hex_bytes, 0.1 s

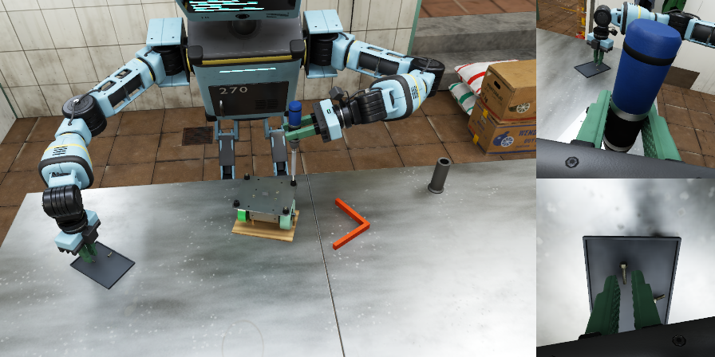R -504 918 716, 0 100 0, 30 0 95, 14. L 34 647 882, -96 25 -10, -10 0 99, 31. Base. Camera 948, -2 67 74, 100 3 0

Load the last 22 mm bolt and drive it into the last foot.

7FF803843800800800DF67EB7FD80D800800800FF0800800800
